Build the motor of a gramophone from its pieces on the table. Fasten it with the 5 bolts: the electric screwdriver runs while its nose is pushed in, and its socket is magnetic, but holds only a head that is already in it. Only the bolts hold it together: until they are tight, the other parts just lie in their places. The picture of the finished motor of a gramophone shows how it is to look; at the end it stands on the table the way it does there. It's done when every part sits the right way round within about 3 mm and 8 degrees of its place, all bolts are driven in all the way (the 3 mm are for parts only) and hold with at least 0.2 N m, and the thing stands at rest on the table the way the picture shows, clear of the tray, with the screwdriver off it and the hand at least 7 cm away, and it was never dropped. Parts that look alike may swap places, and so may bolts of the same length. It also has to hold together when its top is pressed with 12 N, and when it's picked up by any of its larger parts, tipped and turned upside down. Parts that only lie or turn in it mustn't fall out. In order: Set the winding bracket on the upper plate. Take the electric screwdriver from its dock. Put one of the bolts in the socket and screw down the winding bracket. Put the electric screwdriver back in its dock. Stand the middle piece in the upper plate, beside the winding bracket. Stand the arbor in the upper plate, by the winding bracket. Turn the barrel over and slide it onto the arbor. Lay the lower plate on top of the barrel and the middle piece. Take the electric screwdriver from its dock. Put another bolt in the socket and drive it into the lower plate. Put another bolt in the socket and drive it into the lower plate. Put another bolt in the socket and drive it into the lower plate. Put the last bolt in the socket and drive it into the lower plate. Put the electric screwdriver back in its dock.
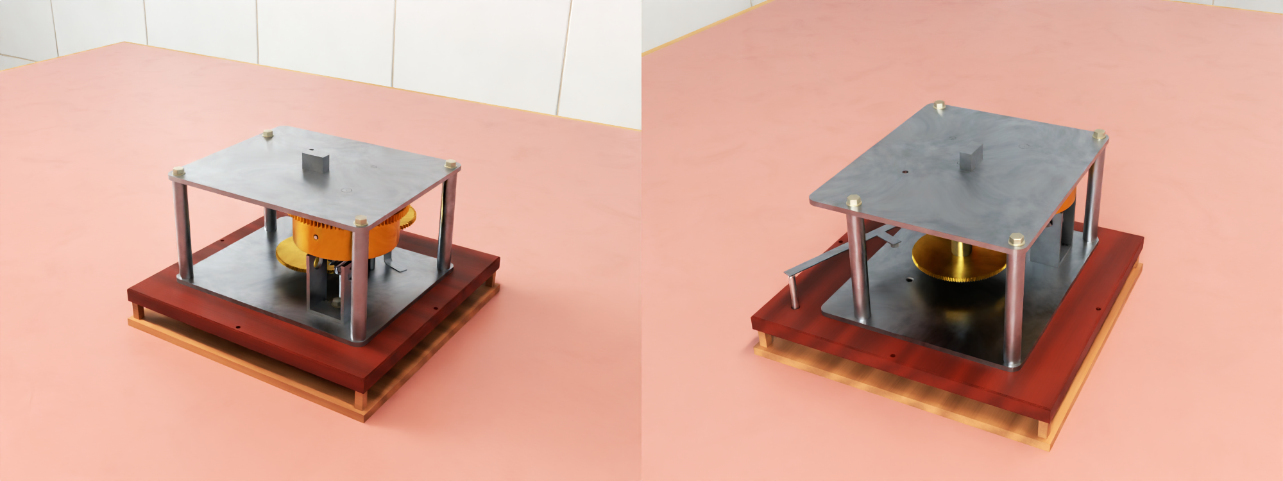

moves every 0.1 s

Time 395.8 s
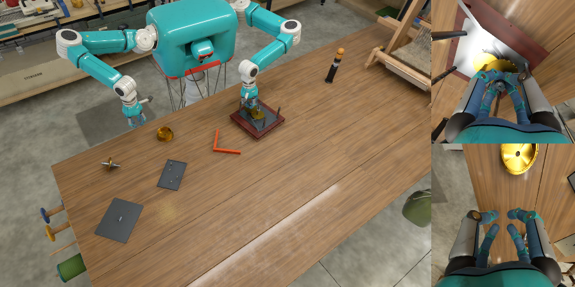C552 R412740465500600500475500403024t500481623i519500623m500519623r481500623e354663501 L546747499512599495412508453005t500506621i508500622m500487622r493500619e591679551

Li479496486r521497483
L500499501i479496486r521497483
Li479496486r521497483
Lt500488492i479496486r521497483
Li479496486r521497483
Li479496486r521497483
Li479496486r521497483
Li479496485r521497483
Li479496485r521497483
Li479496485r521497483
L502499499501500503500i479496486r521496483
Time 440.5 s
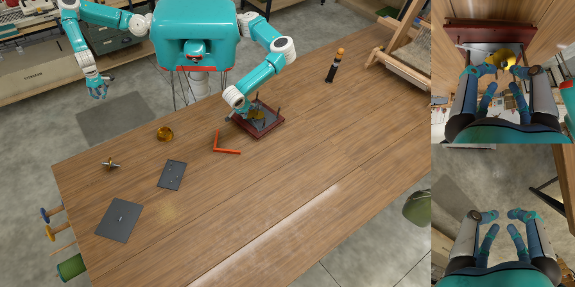C552 R360740511501600499430500428024t500481623i519500623m500519623r481500623e333660573 L538736483533581548406533510034t500524623i524500623m500476623r476500623e573670502

hold
hold
hold
L501502503
L502511508
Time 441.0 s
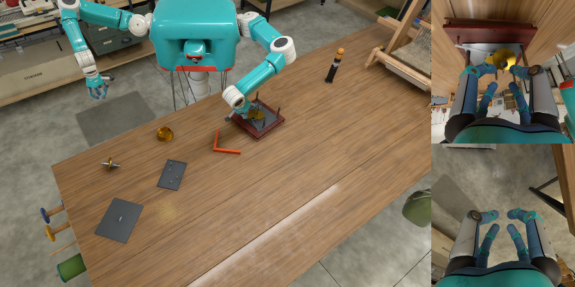C552 R360740511501600499430500428024t500481623i519500623m500519623r481500623e333660573 L538736483533581548406533510034t500524623i524500623m500476623r476500623e573670502

L505518512
L507519514
L507517514
L506512511
L504506506
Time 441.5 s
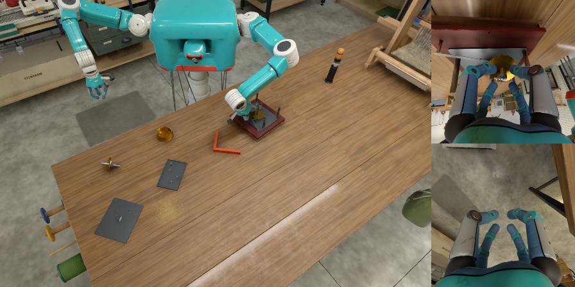C552 R360740511501600499430500428024t500481623i519500623m500519623r481500623e333660573 L541746489533581549406533510034t500524623i524500623m500476623r476500623e578675503

L501501502
L500499501
hold
hold
hold
